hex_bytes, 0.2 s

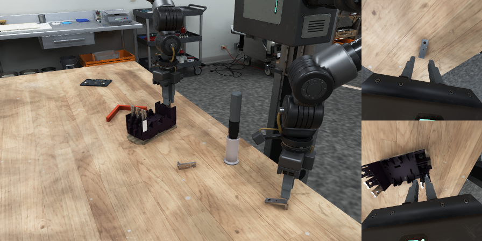R -47 423 1021, -1 100 0, 66 0 75, 18. L 260 480 589, 0 100 0, 48 0 88, 34. Base. Camera 540, 0 44 90, 100 1 0

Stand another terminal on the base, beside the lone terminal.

7FF7FE7AF800800800D6280680984C800800800B04800800800
